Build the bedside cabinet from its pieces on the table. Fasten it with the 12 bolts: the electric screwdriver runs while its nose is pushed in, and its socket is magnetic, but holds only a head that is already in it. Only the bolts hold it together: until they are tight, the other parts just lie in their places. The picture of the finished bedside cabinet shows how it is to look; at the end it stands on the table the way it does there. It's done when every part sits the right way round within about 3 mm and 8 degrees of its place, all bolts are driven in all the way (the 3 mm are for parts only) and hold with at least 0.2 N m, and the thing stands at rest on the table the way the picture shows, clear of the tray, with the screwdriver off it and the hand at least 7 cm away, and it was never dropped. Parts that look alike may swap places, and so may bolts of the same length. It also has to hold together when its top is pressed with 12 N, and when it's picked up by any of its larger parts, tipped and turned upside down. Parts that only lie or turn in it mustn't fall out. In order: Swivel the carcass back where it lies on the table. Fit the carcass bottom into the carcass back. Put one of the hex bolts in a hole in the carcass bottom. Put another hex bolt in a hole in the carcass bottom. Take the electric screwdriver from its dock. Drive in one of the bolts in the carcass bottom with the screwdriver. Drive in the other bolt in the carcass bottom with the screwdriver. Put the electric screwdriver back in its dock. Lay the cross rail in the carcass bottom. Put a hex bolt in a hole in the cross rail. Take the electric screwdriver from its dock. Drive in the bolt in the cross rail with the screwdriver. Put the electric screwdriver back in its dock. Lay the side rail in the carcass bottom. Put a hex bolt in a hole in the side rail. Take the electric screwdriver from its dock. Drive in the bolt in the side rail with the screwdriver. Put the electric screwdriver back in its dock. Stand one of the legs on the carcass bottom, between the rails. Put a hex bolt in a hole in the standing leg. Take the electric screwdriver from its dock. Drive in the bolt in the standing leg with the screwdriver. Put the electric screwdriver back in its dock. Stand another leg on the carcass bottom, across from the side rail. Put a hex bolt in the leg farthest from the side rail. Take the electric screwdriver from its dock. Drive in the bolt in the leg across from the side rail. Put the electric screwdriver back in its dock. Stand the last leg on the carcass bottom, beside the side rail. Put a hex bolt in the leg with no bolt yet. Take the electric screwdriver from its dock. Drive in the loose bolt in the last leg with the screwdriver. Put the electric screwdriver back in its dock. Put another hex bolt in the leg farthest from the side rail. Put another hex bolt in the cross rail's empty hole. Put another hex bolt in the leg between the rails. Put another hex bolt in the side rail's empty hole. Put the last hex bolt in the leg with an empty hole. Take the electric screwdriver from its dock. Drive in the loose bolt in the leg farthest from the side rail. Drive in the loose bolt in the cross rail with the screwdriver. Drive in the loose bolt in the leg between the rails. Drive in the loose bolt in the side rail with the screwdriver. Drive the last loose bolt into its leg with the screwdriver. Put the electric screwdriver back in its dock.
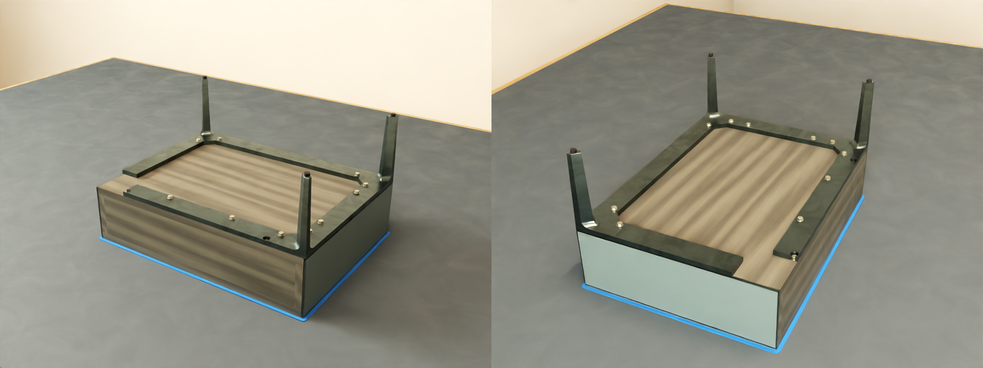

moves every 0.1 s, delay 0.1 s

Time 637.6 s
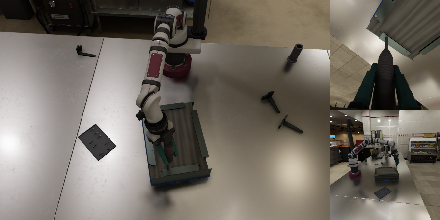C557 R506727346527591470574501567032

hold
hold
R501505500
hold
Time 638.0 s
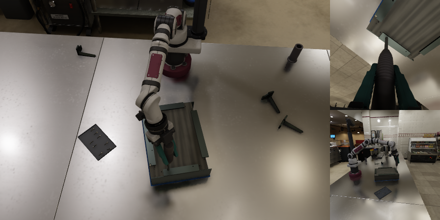C557 R506728346527592470574500567032

hold
hold
hold
hold
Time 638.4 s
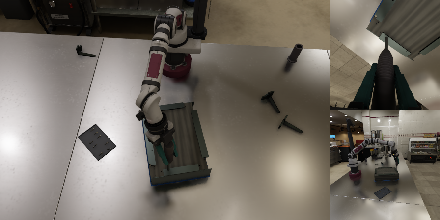C557 R506728346527591470574500567032

hold
R501505499
hold
hold
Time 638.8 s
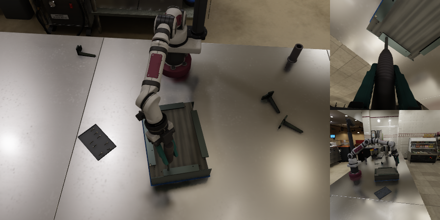C557 R506728346527591470574500567032

hold
hold
hold
R502505500
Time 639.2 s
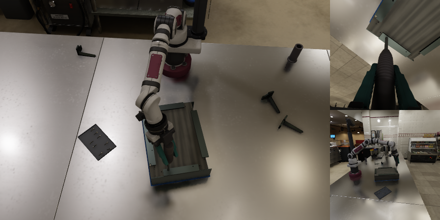C557 R506728346527592470574500567032

hold
hold
hold
hold
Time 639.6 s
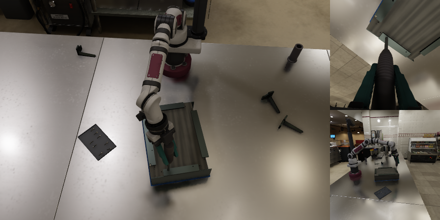C557 R507728346526592470574501567032

hold
hold
R501505499
hold
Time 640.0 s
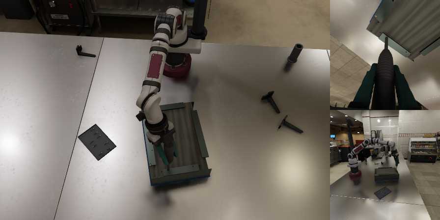C557 R507728346526592470574501567032

hold
R501504500
hold
hold
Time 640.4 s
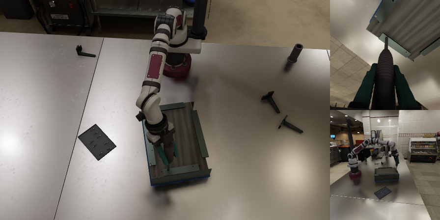C557 R506729346527591470574501567032

hold
hold
hold
hold
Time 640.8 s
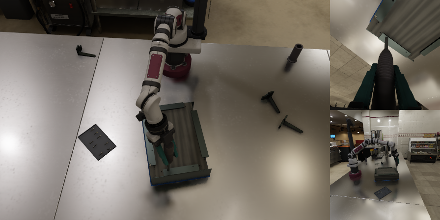C557 R506729346527591470574501567032

R501505500
hold
hold
hold
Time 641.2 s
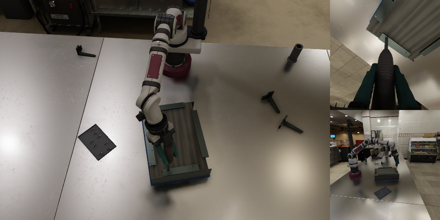C557 R506729346527591470574501568032

hold
R501505499
hold
hold
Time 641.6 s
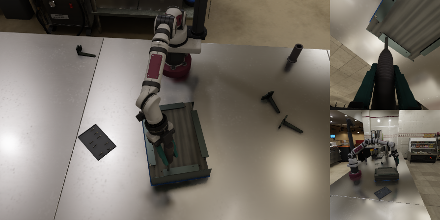C557 R506729346527591470574500567032

hold
hold
hold
hold
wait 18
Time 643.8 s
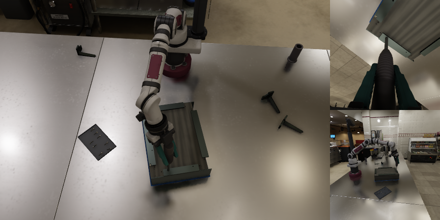C557 R506729346527591470574500567032

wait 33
R501502500
R501499500
R501492499
R503486498
R509480499500500500500
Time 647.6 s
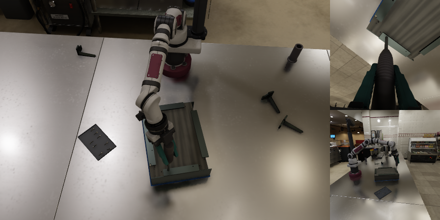C557 R507726345527591470574500567032

R517480500501499500500
R528485500501498500500
R538492501502498501500
R545496503502497501500
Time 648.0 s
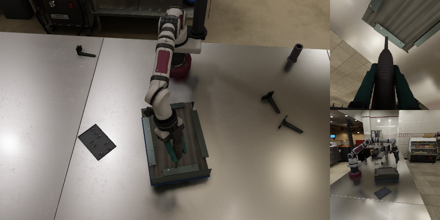C557 R515720345527592471573500568032

R550498505502497500500
R553500507502497500500
R553501509502497501500
R553500511501497501500
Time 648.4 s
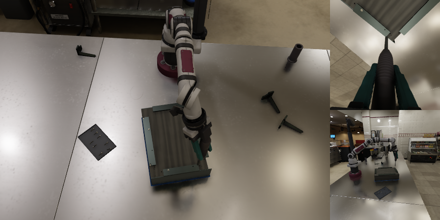C557 R539720348526593476570499571032

R553499512501497501500
R553498513502497500500
R553499515502497500500
R552499519501497500500
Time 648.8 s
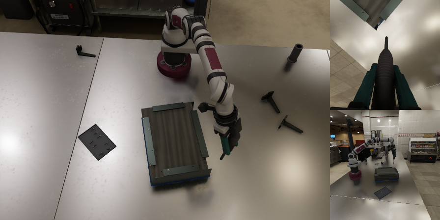C557 R559720353526594479568498573032

R551500522501497501500
R550499523501497501500
R549499524501497501500
R547498525500497500500
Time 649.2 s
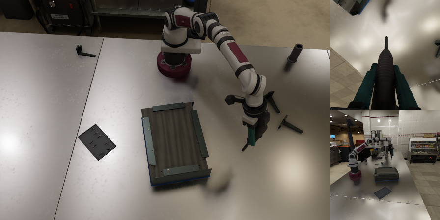C557 R583720363524595481564499576032

R545499527500497500500
R545499530500497500500
R544498531501497501500
R544497533
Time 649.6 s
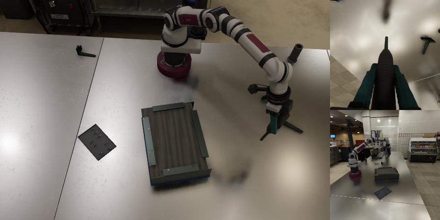C557 R602720375524595482561500579032

R543497536500498500500
R541497537499497500500
R540498537500497500500
R538498538500497500500
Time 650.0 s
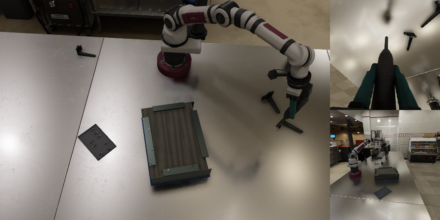C557 R619719390524595482559501581032

R537497541500497500500
R535497543500497500500
R534498544500497499500
R532497545500497499500
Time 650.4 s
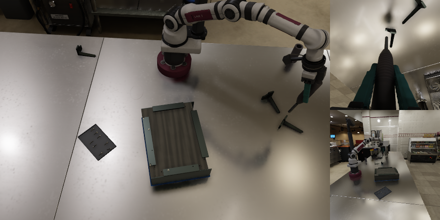C557 R633719406524595482556501583032

R529496545500497499500
R527496546499497499500
R526497548
R525498550500498499500
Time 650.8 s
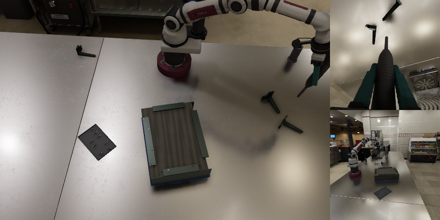C557 R646718427526595481553502585032

R523498552500497499500
R521498552500497499500
R518498551500497499500
R517499552500497498500
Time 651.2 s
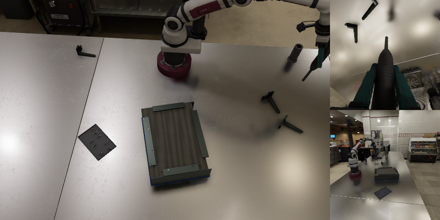C557 R655717449528594482549502587032

R515498553499497498500
R513498554500497498500
R511496553500497498500
R510496552500497498500
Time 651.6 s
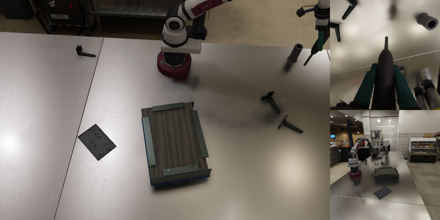C557 R661717471531593482546502589032

R510497553500497498500
R509498552500497498500
R507498551500497498500
R503502544501498498500
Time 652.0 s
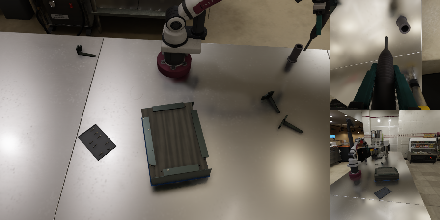C557 R664716490534592482543502590032

R501508536501498498500
R499516523
R499524512
R500530504
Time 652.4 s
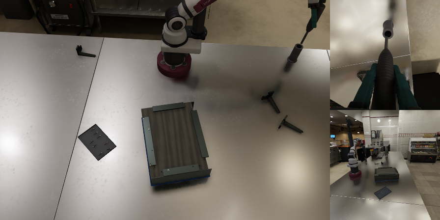C557 R665722504536592483541500591032

R501534501
R500535501
R499534501
R499530501
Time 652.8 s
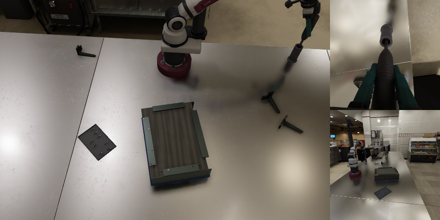C557 R665737504536592483541500591032

R499526500
R499519500
R500513499
R500507499
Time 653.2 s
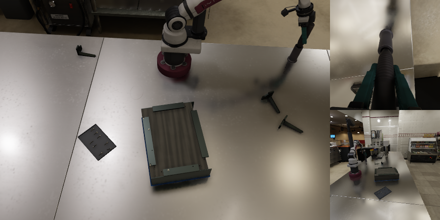C557 R665746504536592484541500591032

R500503499
R500501500
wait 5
R501501500500500499520
R502500500
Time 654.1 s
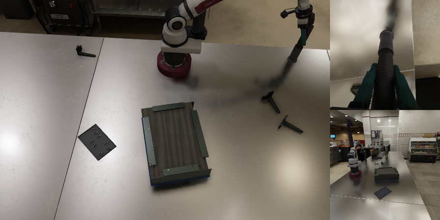C557 R665747504536592483541501591032

R502499500500500500500
R501500500
hold
hold
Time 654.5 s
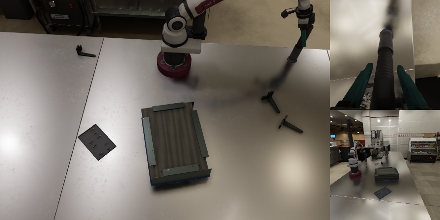C557 R666747504536592483541501591052

hold
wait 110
R499497500
R497493500
R495488501
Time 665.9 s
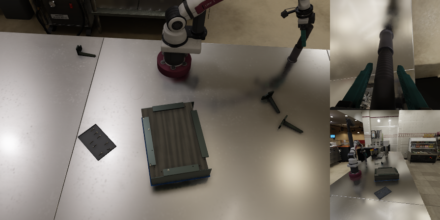C557 R665746504536592483541501591052

R494484502
R492480503
R491476504
R490475504
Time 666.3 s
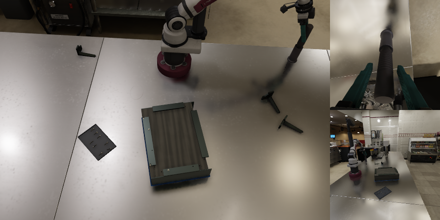C557 R662738505536592483541500591052

R489478502
R485483498501502502500
R481489493501503503500
R475498483501505504500
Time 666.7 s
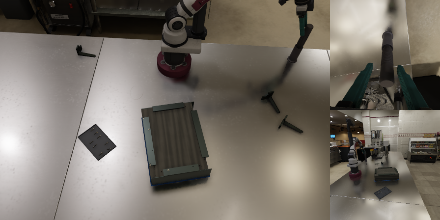C557 R657731505535592484542500591052

R469506473502507506500
R463512467503509508500
R460516465503511509506
R461519465504512509500
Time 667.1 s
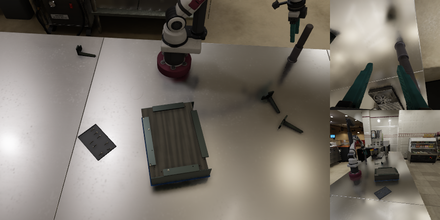C557 R641734492524596484553501585052

R464521466505513510500
R467520465506513511500
R469520464507514511500
R471519464508514510500
